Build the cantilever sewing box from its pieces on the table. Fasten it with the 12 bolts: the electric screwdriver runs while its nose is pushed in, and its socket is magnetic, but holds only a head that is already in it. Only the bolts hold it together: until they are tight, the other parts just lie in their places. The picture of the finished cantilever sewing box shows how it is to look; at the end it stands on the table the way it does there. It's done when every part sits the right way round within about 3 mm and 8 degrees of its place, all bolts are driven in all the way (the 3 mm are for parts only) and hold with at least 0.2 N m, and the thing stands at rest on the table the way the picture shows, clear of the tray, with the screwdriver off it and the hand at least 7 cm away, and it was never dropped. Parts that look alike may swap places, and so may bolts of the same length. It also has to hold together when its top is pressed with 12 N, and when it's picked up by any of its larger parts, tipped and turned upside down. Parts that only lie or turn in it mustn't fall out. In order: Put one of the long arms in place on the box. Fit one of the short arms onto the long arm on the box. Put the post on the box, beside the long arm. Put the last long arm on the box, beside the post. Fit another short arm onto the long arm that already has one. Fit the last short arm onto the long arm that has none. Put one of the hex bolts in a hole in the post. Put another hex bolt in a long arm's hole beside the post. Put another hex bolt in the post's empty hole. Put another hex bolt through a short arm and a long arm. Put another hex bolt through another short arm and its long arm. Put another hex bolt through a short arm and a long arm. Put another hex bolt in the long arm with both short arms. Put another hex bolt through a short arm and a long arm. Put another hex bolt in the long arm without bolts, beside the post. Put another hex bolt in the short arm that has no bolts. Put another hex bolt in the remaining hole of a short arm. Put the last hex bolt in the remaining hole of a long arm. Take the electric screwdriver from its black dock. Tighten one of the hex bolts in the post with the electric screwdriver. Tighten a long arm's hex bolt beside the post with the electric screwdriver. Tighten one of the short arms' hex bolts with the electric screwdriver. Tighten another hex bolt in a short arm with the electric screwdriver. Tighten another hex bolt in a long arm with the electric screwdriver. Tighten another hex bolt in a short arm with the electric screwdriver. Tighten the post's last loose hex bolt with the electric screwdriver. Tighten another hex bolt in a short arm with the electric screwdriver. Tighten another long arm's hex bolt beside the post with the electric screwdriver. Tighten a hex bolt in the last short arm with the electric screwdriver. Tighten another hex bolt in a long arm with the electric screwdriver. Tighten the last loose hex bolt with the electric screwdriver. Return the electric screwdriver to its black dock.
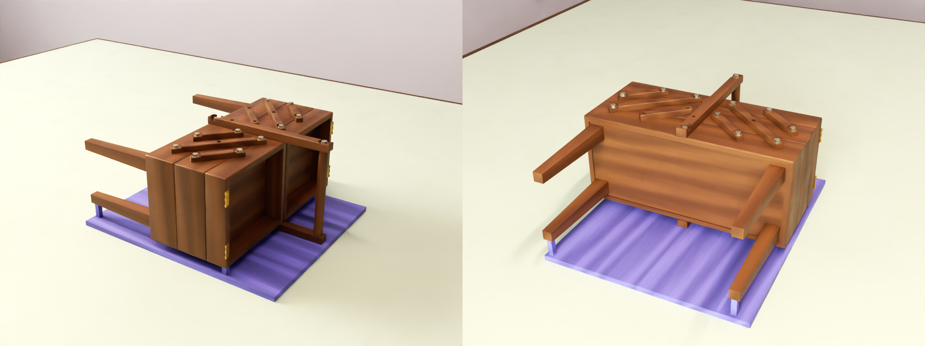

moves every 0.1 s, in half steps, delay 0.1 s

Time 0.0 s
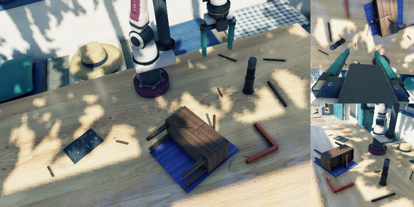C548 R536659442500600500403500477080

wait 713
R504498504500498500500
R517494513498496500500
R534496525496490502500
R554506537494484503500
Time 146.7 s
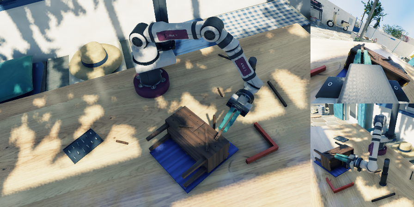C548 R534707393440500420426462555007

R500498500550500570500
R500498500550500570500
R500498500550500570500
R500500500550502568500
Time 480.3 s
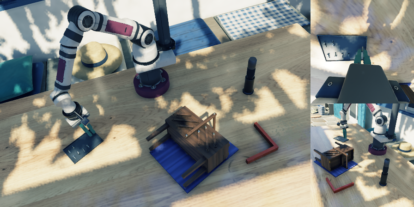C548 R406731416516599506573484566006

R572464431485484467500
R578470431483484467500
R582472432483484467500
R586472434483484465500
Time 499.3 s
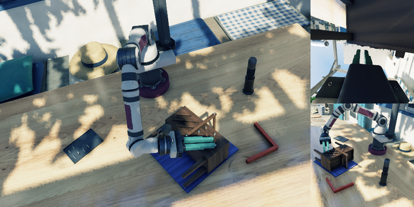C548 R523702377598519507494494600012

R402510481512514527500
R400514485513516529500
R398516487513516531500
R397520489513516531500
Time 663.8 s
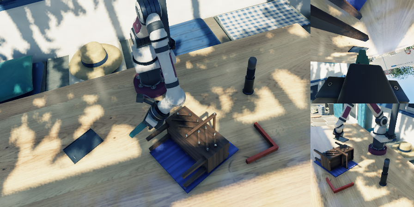C548 R446714399433574498471471409000

R404524484489528467500
R405524488487526467500
R405524490487526469500
R405526494489526469500
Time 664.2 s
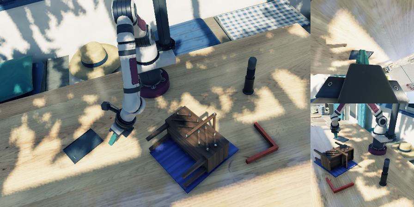C548 R426720397454589503446475419000

R407526496489526469500
R405526498489526471500
R406528500489526471500
R406528502491526471500
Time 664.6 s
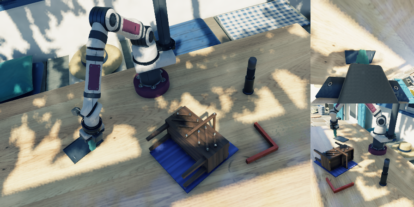C548 R409725396474596504429483432000

R408528506491526471500
R415530510490524473500
R428532508492520479500
R456532504495512486500
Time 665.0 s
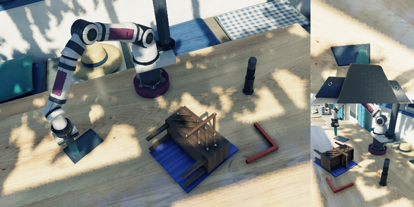C548 R391730398496600501415497447000

R480528500497506494500
R492522499
R498516498
hold
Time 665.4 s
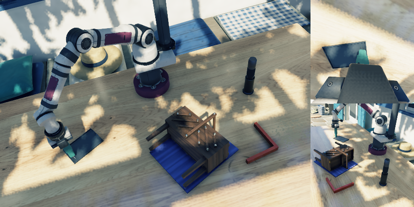C548 R386736398501600500413500451000

hold
hold
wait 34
R500502502
R498506502
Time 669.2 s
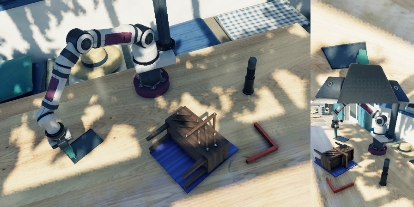C548 R387736397500600500413500451000

R498508502
R500504502
R504504504
R507504505
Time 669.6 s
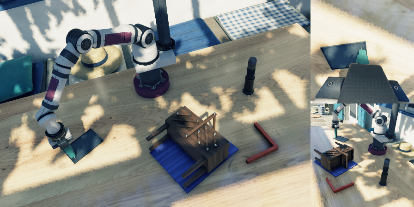C548 R386737398500600499413500451000

R509504507
R509504509
R509504509
R507504507
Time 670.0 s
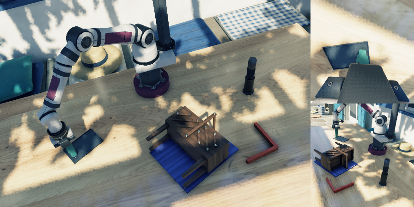C548 R388737399500600499413500450000

R504500504
R502494502500500500514
R500490502500500500513
R500490500
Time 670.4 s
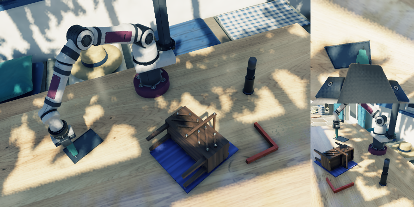C548 R389736400500600499413499451002

R500494500
R500496500
hold
hold
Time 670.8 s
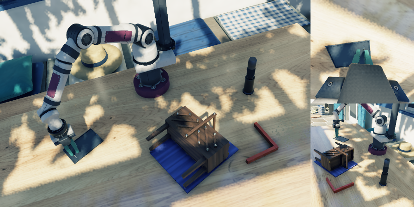C548 R389735400500600499413500451013

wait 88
R498500500498494498500
R496498498496484496500
R494498497493480495500
R494500497491480495500
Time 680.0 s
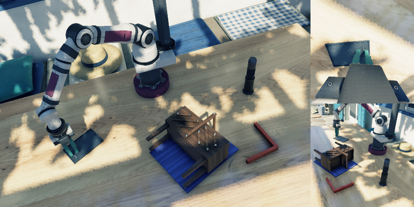C548 R388735400502600497417500444013

R496506498494484497503
R498510500
R500510500
R500504500500500500496
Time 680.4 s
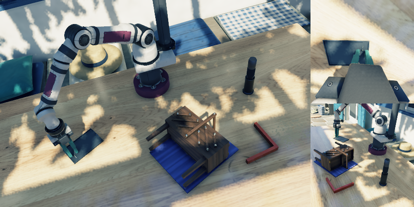C548 R387736400505600494422500437016

hold
hold
hold
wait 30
R500504500
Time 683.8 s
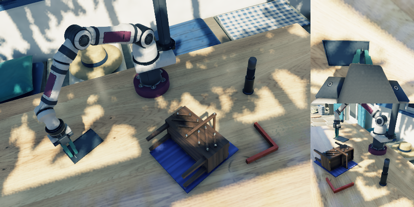C548 R387736400505600494422500437012

R498508500
R498510500
R500510500
hold
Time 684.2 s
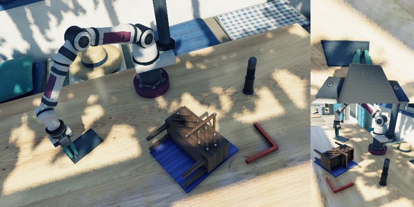C548 R387738400505600494422500437012

hold
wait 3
R500502500500500500488
hold
R500500500
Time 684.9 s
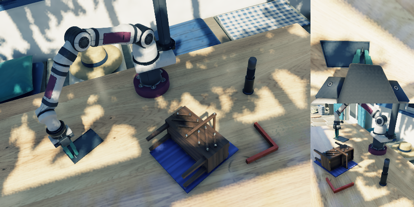C548 R387738400505600494422500437008

hold
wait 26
R502488500
R506470499500498502500
R526458496501490510500
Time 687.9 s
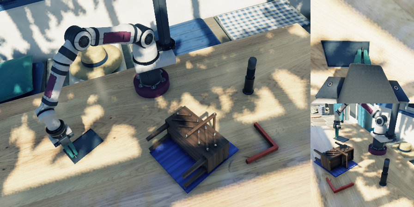C548 R387737400504600494422500437006

R555454491502480522500
R579458487501472532500
R589464486501468536500
R595468485503466536500
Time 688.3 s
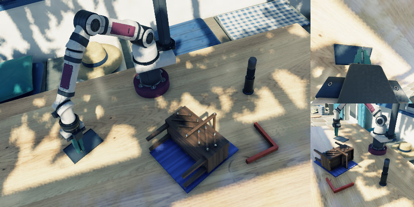C548 R399728398486599493435486426006

R597468489503464536500
R598468495503464536500
R599468501503466538500
R599470503501466538500
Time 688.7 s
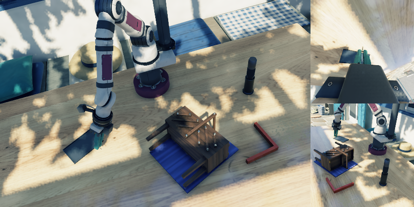C548 R420721396461591488462472412006

R595472506501464538500
R595474510502462540500
R599472511502464540500
R602470513502464542500
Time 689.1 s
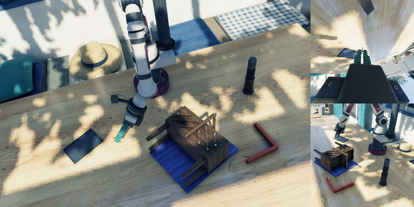C548 R440714398440576475497466406006

R598470517502462542500
R598472521502462542500
R599474525504462544500
R599472527502460546500
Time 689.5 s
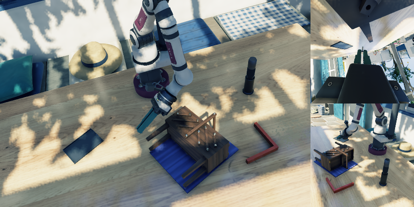C548 R461707402429556457533472410006

R599472529502460546500
R595476532502460546500
R587480532502462544500
R567492526501470534500
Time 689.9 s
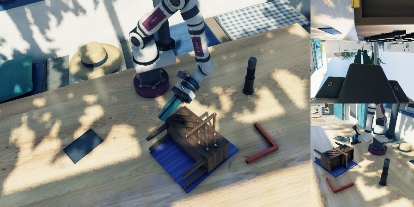C548 R482702409430532436565489424006

R544506516500480522500
R523516506499490512500
R508518501
R500512500
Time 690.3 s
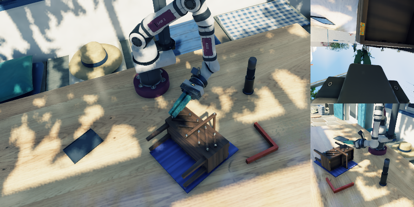C548 R490703412435522427574499433006

R500506500502500500500
R500502500
hold
hold
hold
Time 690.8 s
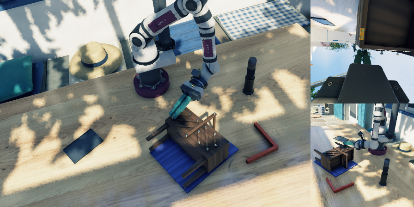C548 R490704412435523427574500433006

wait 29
R500502498
R500504498
R500506500
R500506500
hold
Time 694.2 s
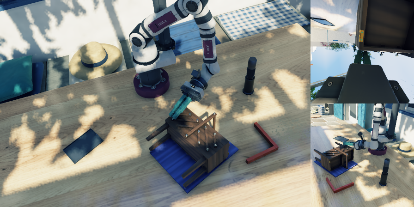C548 R490705411435523427575500433006

hold
hold
hold
hold
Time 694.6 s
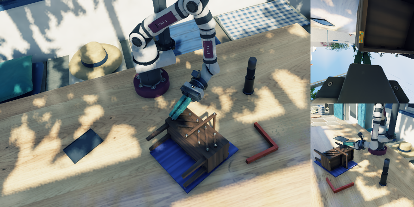C548 R490705411435523427575500433006

hold
hold
hold
hold
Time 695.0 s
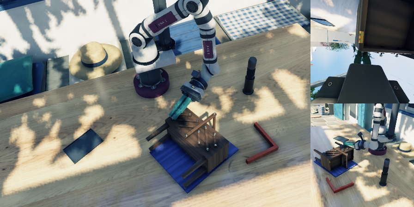C548 R490705411435523427575500433006

hold
hold
hold
hold
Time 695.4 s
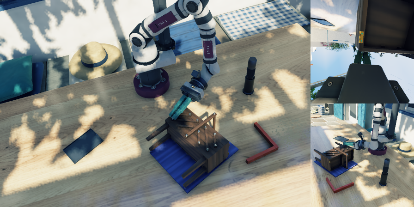C548 R490705411435523427575500433006

hold
hold
hold
hold
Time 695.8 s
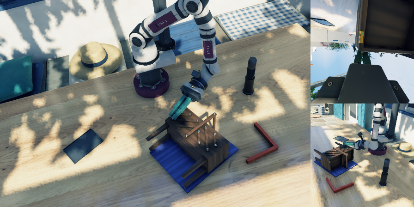C548 R490705411435523427575500433006

hold
hold
hold
hold
hold
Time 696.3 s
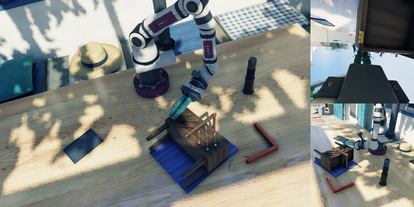C548 R490705411435523427575500433006

hold
hold
hold
hold
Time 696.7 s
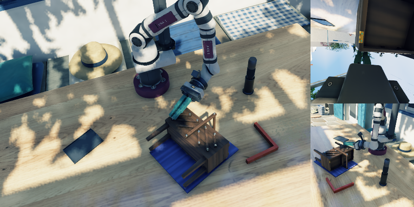C548 R490705411435523427575500433006

hold
hold
hold
hold
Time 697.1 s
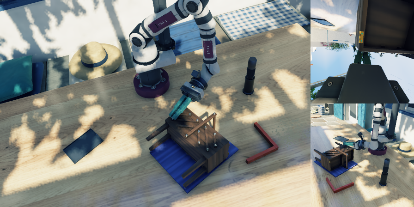C548 R490705411435523427575500433006

hold
hold
hold
hold
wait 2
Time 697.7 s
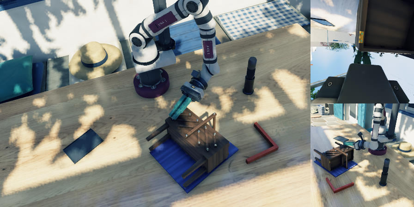C548 R490705411435523427575500433006

hold
hold
hold
hold
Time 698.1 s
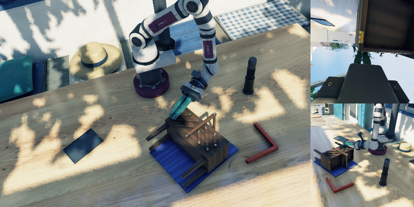C548 R490705411435523427575500433006

hold
hold
hold
hold
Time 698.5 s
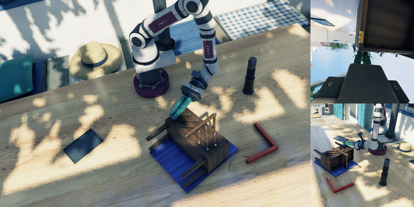C548 R490705411435523427575500433006

hold
hold
hold
hold
hold
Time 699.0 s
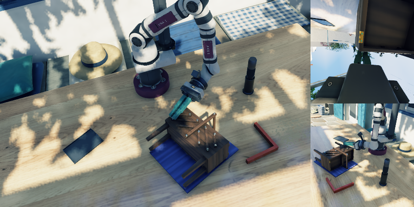C548 R490705411435523427575500433006

hold
hold
hold
hold
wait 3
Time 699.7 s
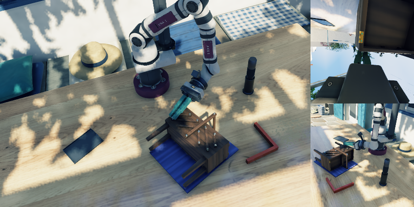C548 R490705411435523427575500433006

hold
hold
hold
hold
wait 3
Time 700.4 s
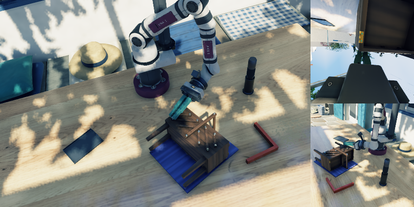C548 R490705411435523427575500433006

hold
hold
hold
hold
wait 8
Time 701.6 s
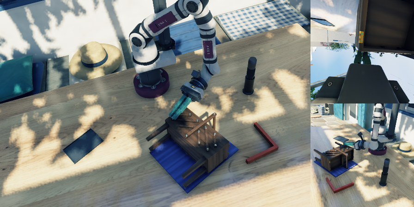C548 R490705411435523427575500433006

hold
hold
hold
hold
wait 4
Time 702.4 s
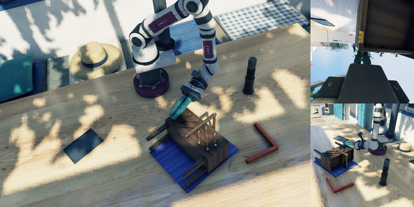C548 R490705411435523427575500433006

hold
hold
hold
hold
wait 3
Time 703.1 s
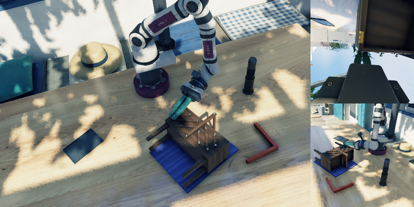C548 R490705411435523427575500433006

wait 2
R502502500
R502506500
hold
R500504500500500500514
R500502500500500500506
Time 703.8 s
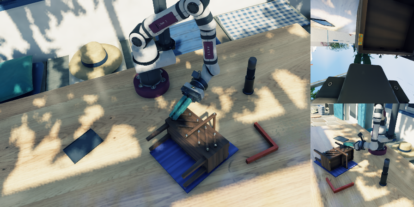C548 R490706411435523427574500433006

hold
hold
hold
hold
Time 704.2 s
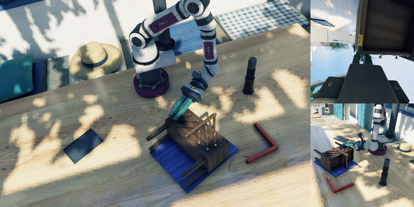C548 R490706411435522427574500433012

R500494500
R504478502502500498500
R514466503507500493538
R543470508522500480500
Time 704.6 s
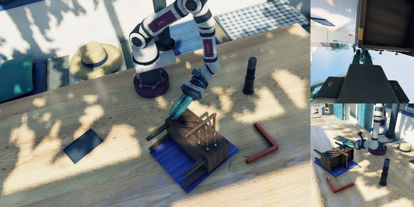C548 R491703412435524428575500433012

R572480516537500467500
R589490524545500460500
R593496532546500458500
R596498538548500456500
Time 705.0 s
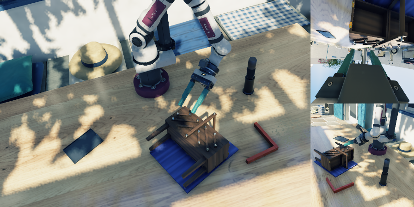C548 R506699416445557439574500433050

R594500542550500453500
R594502546550500453500
R597502552550500453500
R595502554550500453500
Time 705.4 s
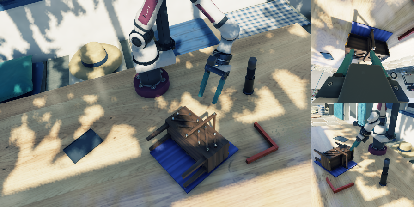C548 R526700425469589466574500433050

R593502556550500453500
R592504562548500456500
R588504568548502456500
R583504573548502456500
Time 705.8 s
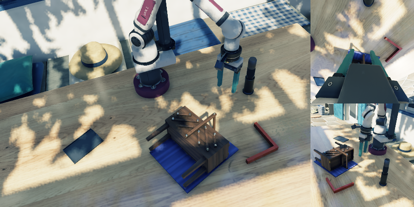C548 R545700438500600500574500433050

R581506573548500456500
R577510577544500458500
R573516578539502464500
R567526574526502476500
